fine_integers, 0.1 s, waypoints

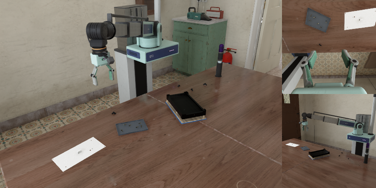R 502 -651 249, 0 0 -100, 2 -100 0, 75. Base. Camera 1396 -1096 658, -72 53 -44, 61 79 -5
50209,-65053,24895,-31392,-306,-8,7465,0,0,0

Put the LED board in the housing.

53481,-73901,19895,-31419,-5,-30,6257,0,1,0
